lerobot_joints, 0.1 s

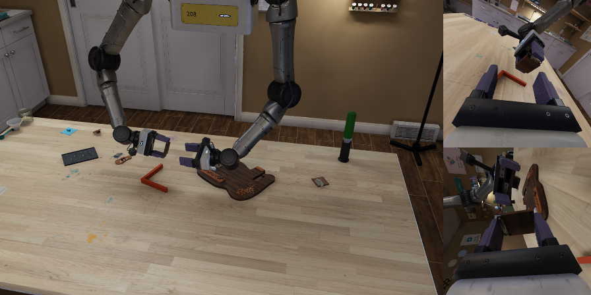R joints 1 41 -57 77 143 -53 116, 229 -160 910, -1 98 -21, 28 -20 -94, 57. L joints 3 12 -49 63 129 -55 -121, 268 -57 919, 1 -100 0, -98 -1 21, 67. Torso joints 717. Base. Camera 1514 384 1780, -82 -20 -53, -23 97 0
{"right_j1.pos": 0.7, "right_j2.pos": 40.6, "right_j3.pos": -57.4, "right_j4.pos": 76.6, "right_j5.pos": 143.0, "right_j6.pos": -52.9, "right_j7.pos": 115.9, "right_grip.pos": 61, "left_j1.pos": 2.8, "left_j2.pos": 11.5, "left_j3.pos": -49.5, "left_j4.pos": 62.9, "left_j5.pos": 129.4, "left_j6.pos": -55.0, "left_j7.pos": -120.6, "left_grip.pos": 72, "t1.pos": 717.2, "forward.pos": 0.0, "left.pos": 0.0, "turn_left.pos": 0.0}

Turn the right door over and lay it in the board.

{"right_j1.pos": 2.0, "right_j2.pos": 35.3, "right_j3.pos": -54.6, "right_j4.pos": 72.2, "right_j5.pos": 144.1, "right_j6.pos": -59.0, "right_j7.pos": 130.9, "right_grip.pos": 51, "left_j1.pos": 2.8, "left_j2.pos": 11.6, "left_j3.pos": -49.5, "left_j4.pos": 63.1, "left_j5.pos": 129.4, "left_j6.pos": -54.9, "left_j7.pos": -120.5, "left_grip.pos": 72, "t1.pos": 716.6, "forward.pos": 0.0, "left.pos": 0.2, "turn_left.pos": 0.0}
